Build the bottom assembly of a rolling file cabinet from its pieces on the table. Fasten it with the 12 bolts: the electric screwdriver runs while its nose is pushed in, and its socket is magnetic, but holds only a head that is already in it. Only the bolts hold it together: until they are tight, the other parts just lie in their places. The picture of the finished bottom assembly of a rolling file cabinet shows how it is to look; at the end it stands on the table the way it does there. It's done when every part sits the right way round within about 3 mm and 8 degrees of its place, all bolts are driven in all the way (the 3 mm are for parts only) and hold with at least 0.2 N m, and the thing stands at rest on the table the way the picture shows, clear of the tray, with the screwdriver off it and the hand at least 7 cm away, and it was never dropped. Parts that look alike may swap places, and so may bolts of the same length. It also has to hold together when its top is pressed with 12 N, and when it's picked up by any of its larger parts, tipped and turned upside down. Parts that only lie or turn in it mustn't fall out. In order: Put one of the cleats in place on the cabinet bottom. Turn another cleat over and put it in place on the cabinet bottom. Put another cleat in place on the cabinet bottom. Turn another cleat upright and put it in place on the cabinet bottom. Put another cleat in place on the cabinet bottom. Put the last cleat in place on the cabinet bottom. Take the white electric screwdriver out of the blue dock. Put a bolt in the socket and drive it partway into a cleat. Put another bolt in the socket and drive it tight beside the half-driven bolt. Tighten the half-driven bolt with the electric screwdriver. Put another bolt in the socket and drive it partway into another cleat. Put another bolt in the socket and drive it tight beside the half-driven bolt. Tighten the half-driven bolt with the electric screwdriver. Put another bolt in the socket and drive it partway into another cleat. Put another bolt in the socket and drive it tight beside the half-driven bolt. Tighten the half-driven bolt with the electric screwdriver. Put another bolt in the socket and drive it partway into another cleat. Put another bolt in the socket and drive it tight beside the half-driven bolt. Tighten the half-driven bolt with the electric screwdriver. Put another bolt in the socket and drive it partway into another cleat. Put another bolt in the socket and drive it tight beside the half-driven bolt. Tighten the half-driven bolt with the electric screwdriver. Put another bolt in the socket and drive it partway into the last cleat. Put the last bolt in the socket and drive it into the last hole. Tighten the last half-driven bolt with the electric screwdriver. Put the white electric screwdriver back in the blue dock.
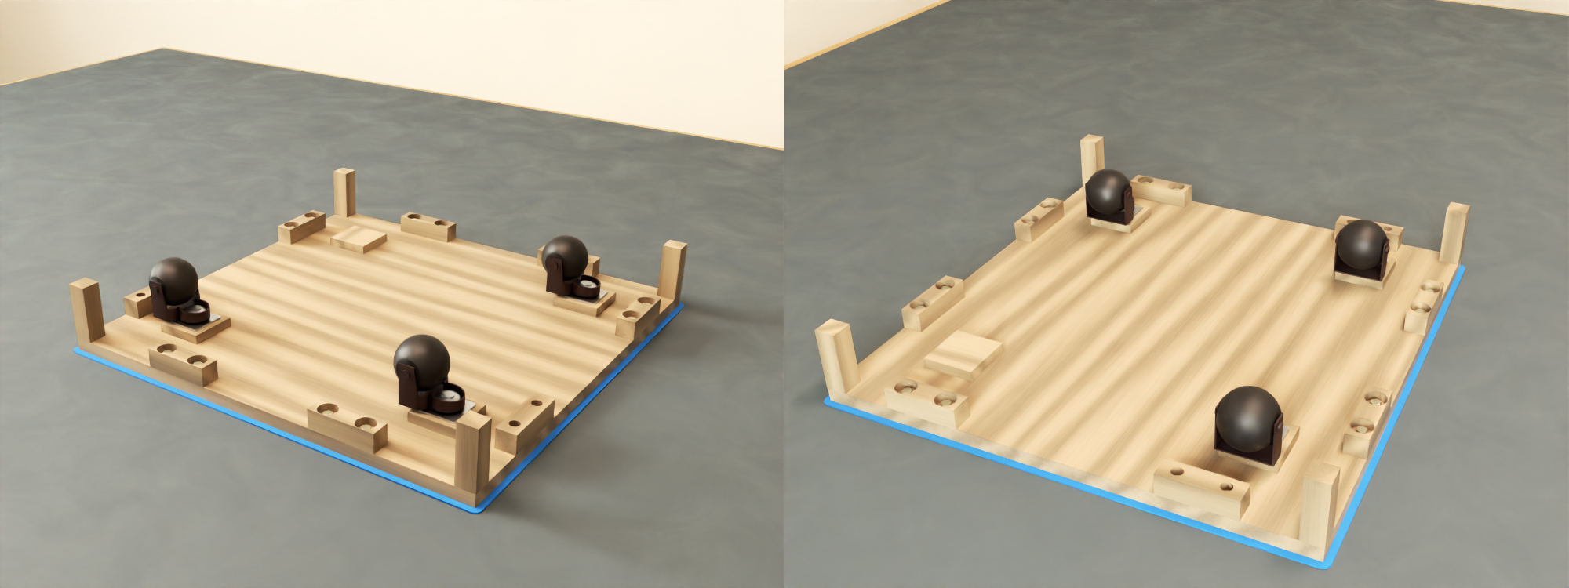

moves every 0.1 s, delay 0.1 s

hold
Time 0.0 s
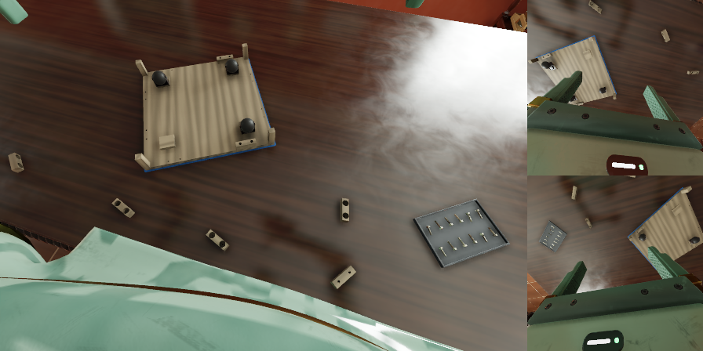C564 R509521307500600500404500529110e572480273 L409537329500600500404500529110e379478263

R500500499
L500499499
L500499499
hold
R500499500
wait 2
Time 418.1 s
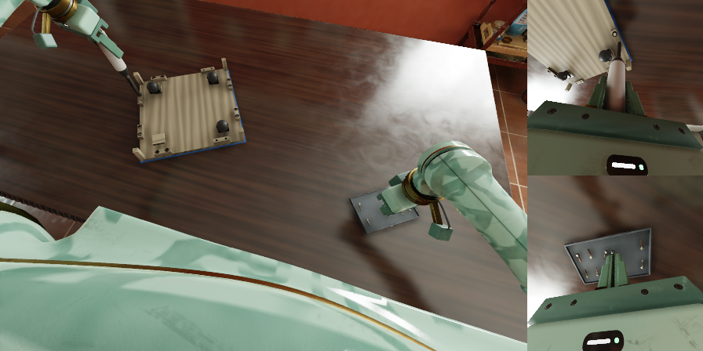C564 R570632295500600500405500468003e608584234 L397596391515595528411501545030e380551304

L500503500
hold
hold
hold
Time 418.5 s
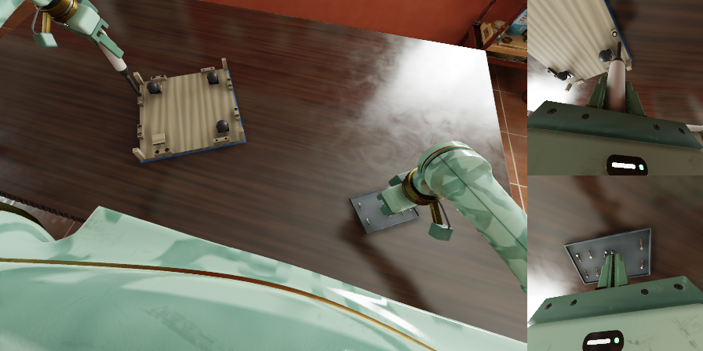C564 R570632295500600500405500468003e608584234 L398596391515595528411500545030e380551304

hold
L500504500
hold
hold
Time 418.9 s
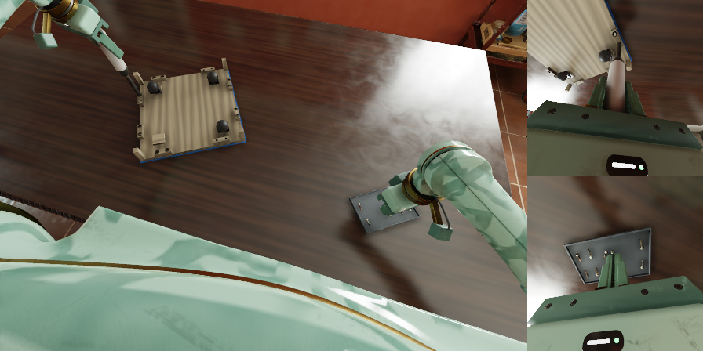C564 R570632295500600500405500468003e608584234 L398596391514595528411500545030e381551304

hold
hold
hold
hold
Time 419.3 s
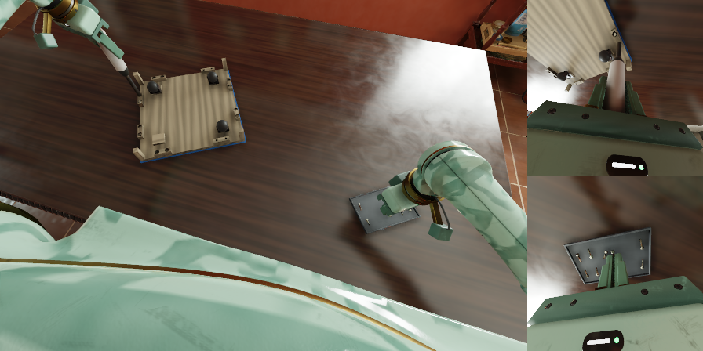C564 R570632295500600500405500468003e608584234 L398596391514595528411500545030e381551304

L500504500
hold
L500504500
hold
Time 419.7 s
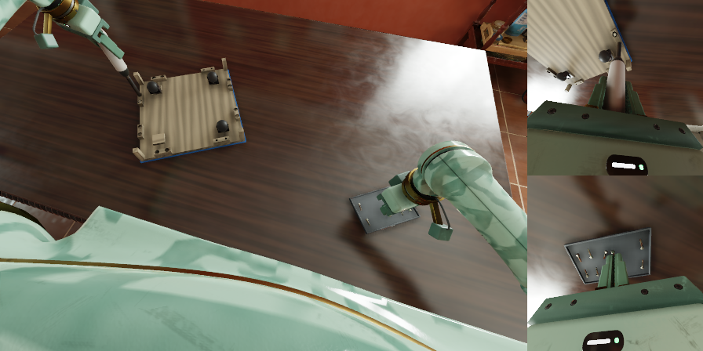C564 R570632295500600500405500468003e608584234 L398597391514595528411500545030e381551304

L499504499
hold
L499504500
L500504500
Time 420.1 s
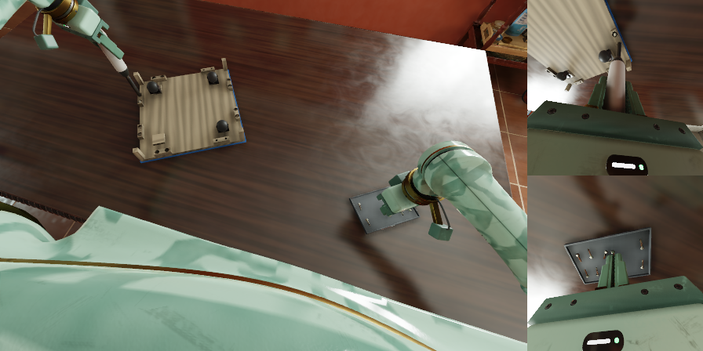C564 R570632295500600500405500468003e608584234 L397597391515595528410501544030e380551304

hold
hold
hold
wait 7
L499501500
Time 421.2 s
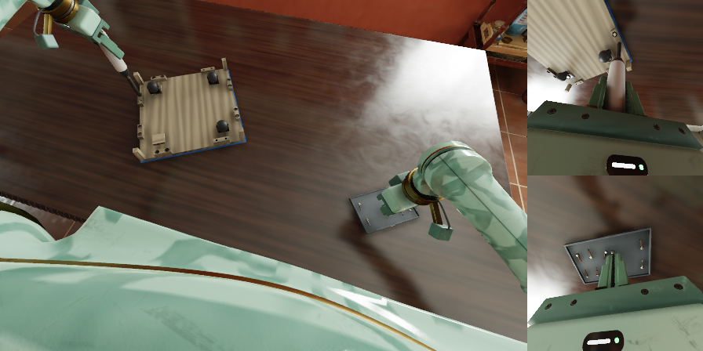C564 R570632295500600500405500468003e608584234 L398597391514595528411500545030e381551304

L499496500
L499490498
L501486495
L502484490
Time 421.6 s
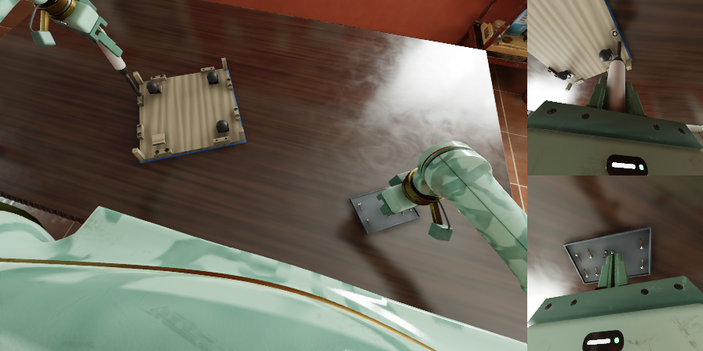C564 R570632295500600500405500468003e608584233 L398595390515595528411501545030e381550304

L504491485
L504498485
L503504489
L502505495
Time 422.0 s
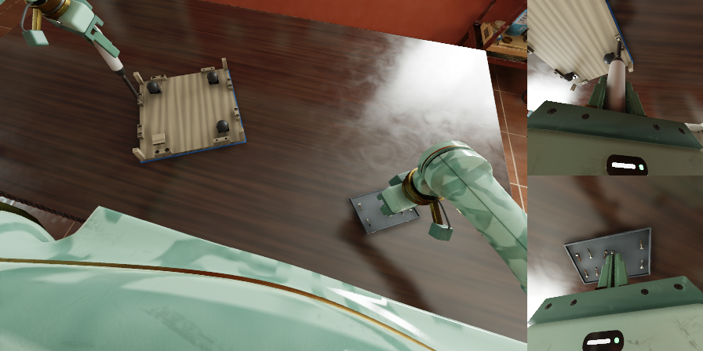C564 R570632295500600500405500468003e608584233 L399592385514595528411500545030e376548300

L501504499
L500502499
L500502499
L500503499
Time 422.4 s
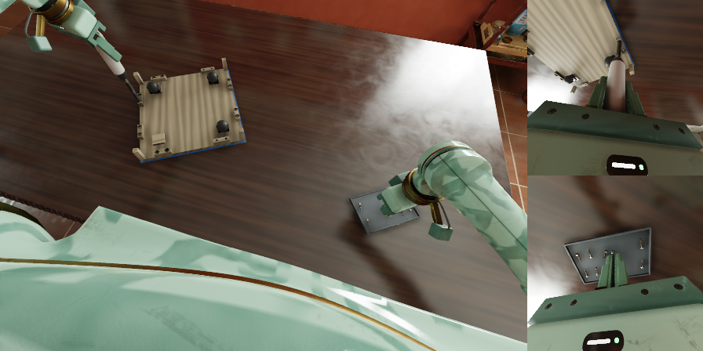C564 R570632295500600500405500468003e608584233 L399594385514595527411500545030e376548299

L500503499
L500504499
L500504499
L500504499
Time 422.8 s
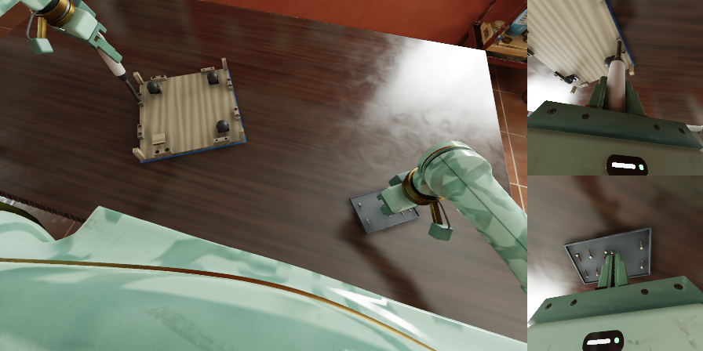C564 R570632295500600500405500468003e608584233 L399595385514595528411500545030e376548299

L500504500
hold
L499504500
L499504499
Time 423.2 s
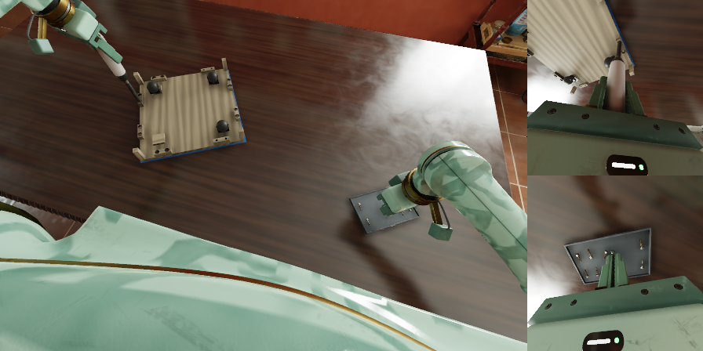C564 R570632295500600500405500468003e608584234 L399595385514595528411500545030e376548299

hold
L501502499
L501500499
L500500499
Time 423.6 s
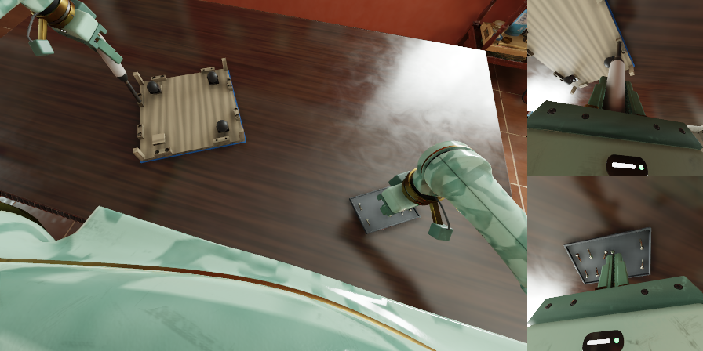C564 R570632295500600500405500468003e608584233 L399595385514595528411500545030e375548299

hold
hold
hold
L500501500
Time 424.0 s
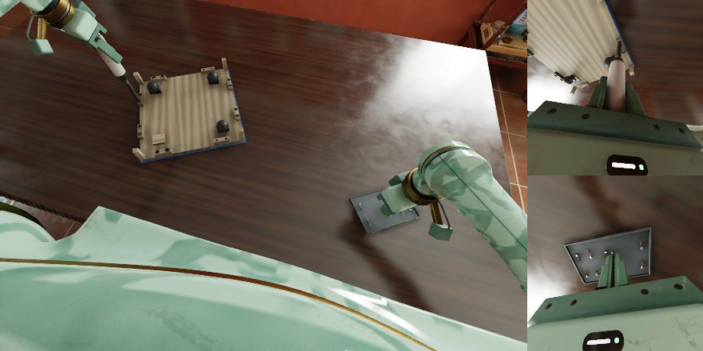C564 R570632295500600500405500468003e608584233 L399595385514595528411500545030e375548299

hold
hold
hold
hold
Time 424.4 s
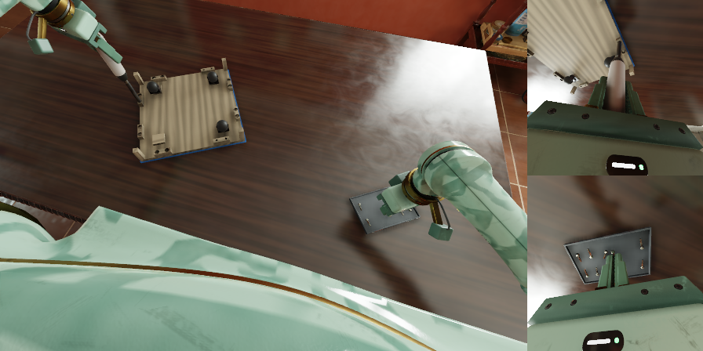C564 R570632295500600500405500468003e608584233 L399595385514595528411500545030e376548299

hold
hold
L500502499
L499504499
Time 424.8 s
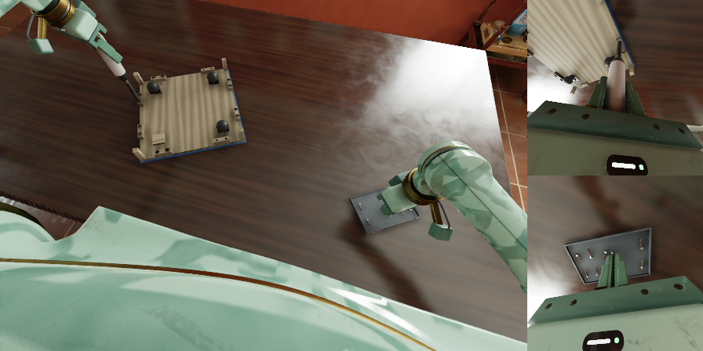C564 R570632295500600500405500468003e608584233 L399595385514595528411500545030e376548299

L499504499
L499504499
L500505499
hold
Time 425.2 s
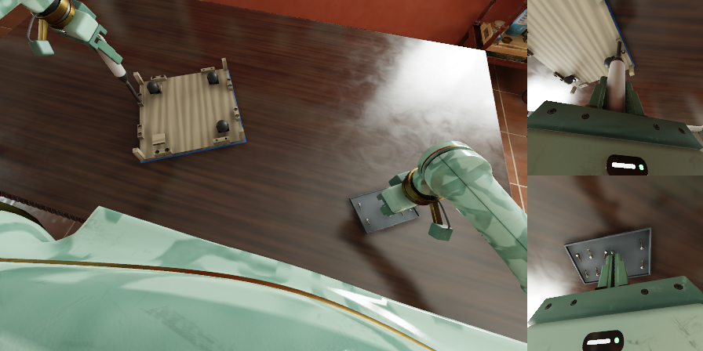C564 R570632295500600500405500468003e608584234 L399596385515595528411500545030e375548299

hold
hold
hold
hold
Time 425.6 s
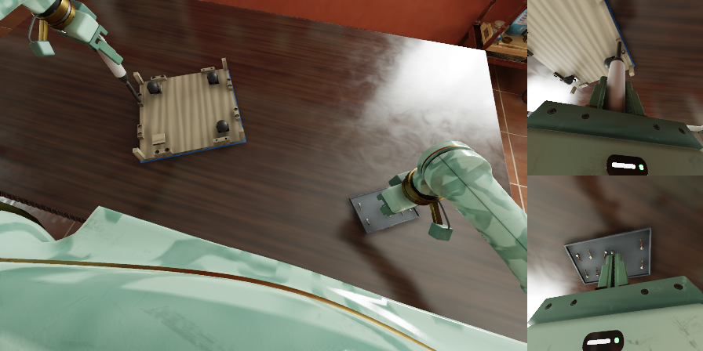C564 R570632295500600500405500468003e608584234 L399596385514595528411500545030e375548299

hold
L499504499
L499505499
hold
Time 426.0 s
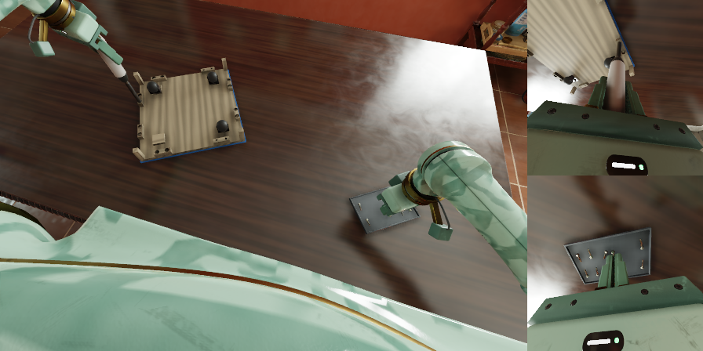C564 R570632295500600500405500468003e608584234 L399596385515595528411500545030e375548299

hold
hold
hold
L499504500
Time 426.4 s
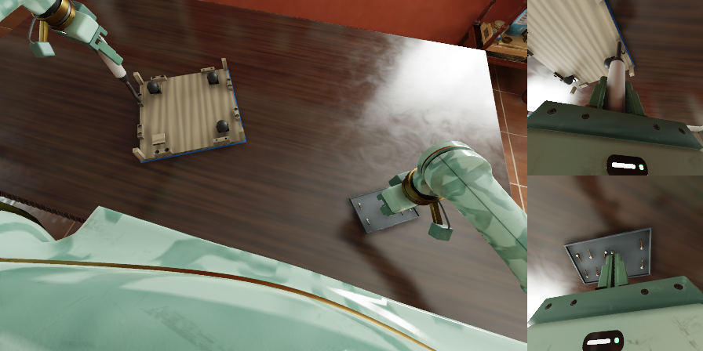C564 R570632295500600500405500468003e608584234 L399596385515595528411500545030e375548298

hold
hold
hold
L500504499
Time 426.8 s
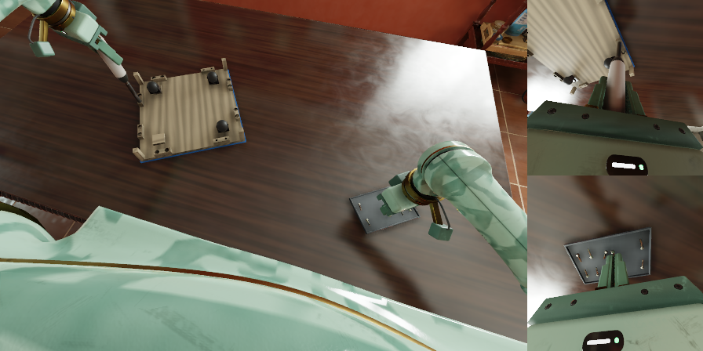C564 R570632295500600500405500468003e608584234 L399596385515595528411501545030e375549299

hold
hold
hold
L500504499
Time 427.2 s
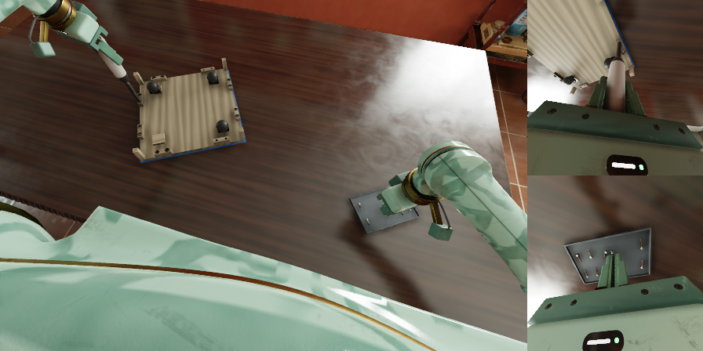C564 R570632295500600500405500468003e608584234 L399596385515595528411500545030e375549299

hold
L500504500
hold
hold
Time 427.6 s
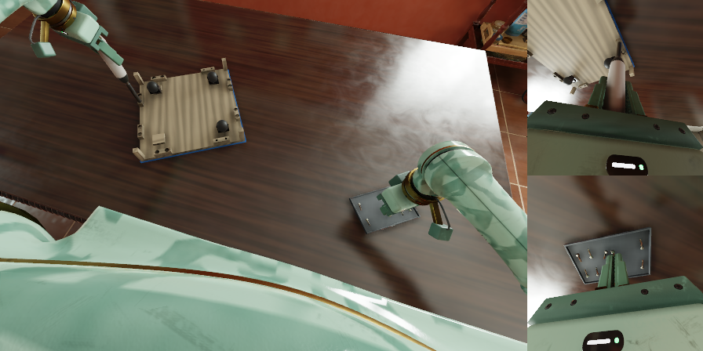C564 R570632295500600500405500468003e608584234 L399596385514595528411500545030e375549299

hold
hold
L500504499
hold
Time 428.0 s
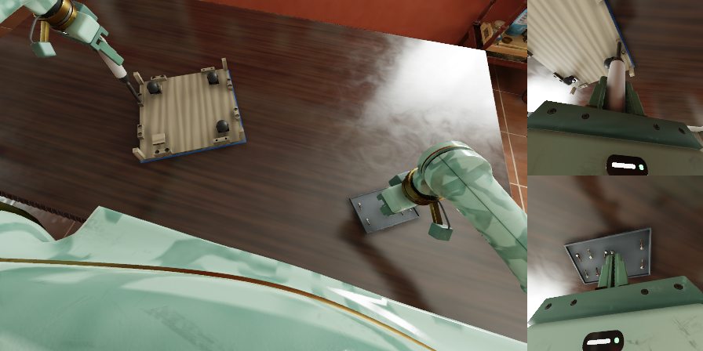C564 R570632295500600500405500468003e608584234 L399596385514595528411500545030e375549299

hold
L499504500
hold
hold
